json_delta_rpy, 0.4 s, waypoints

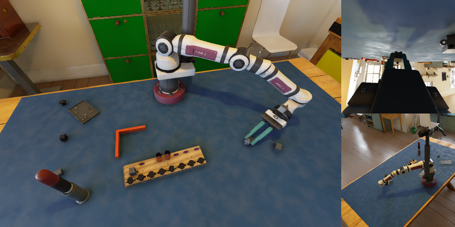R 376 279 26, 28 -77 -57, 94 33 2, 20. Camera 654 -95 614, -63 9 -77, 18 98 -3

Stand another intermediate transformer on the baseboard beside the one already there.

{"arm": {"position": {"x": 31.1, "y": -56.2, "z": 24.7}, "rotation": {"roll": 10.1, "pitch": -17.6, "yaw": -18.4}, "grip": 0.00}}
